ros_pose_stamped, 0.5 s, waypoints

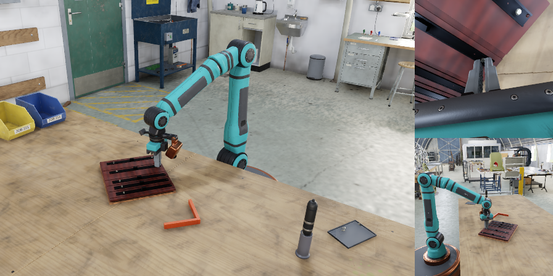R 552 -126 38, -4 -1 -100, -98 -20 4, 6. Base. Camera 1670 808 858, -77 -47 -43, -54 84 5
pose: {position: {x: 0.5519, y: -0.1261, z: 0.0382}, orientation: {x: 0.776, y: -0.631, z: -0.011, w: 0.016}}
gripper: {position: 0.0061}
base: {forward: 0.0000, left: 0.0000, turn_left: 0.000}

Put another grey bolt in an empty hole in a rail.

pose: {position: {x: 0.5488, y: -0.1276, z: 0.0374}, orientation: {x: 0.946, y: -0.323, z: -0.006, w: 0.024}}
gripper: {position: 0.0064}
